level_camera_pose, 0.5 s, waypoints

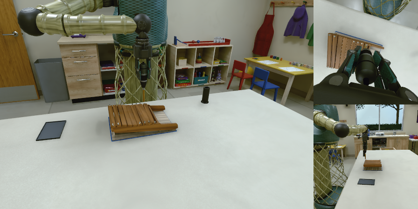R -62 291 915, 1 100 1, 96 -1 28, 35. Base. Camera 517, 1 45 89, 100 -2 0
R485573479501600501596499528035 B500500500

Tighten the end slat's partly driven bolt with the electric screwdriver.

R486575480501600501596498528025
